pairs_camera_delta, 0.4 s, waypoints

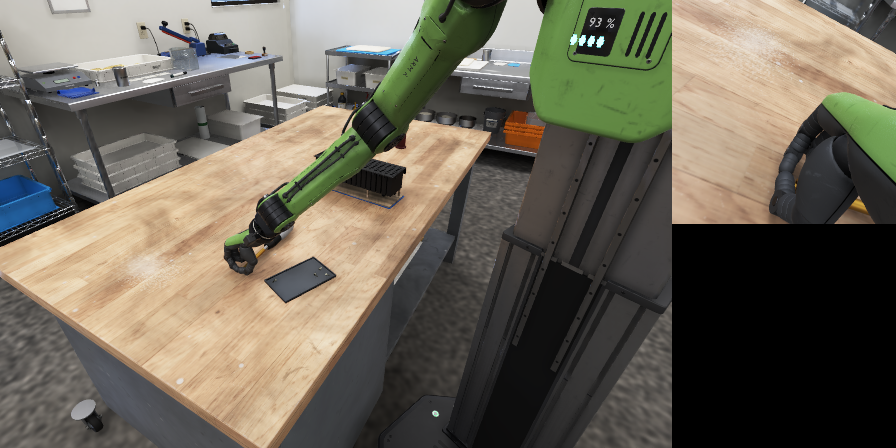R -241 123 933, -10 90 43, -82 -32 47, 0, tips 18 39 106, 19 51 108, 7 45 64, -10 42 57. Base. Camera 606, 0 -84 -54

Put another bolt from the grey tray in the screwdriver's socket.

position x=+1 y=-1 z=+4 rotation rx=+0.1 ry=-0.1 rz=+0.2 thumb thumb_x=+1 thumb_y=+3 thumb_z=-2 index index_x=+0 index_y=-3 index_z=-2 middle middle_x=+0 middle_y=+0 middle_z=+0 ring ring_x=+0 ring_y=+0 ring_z=+0 | base forward=+0 left=+0 turn_left=+0.0
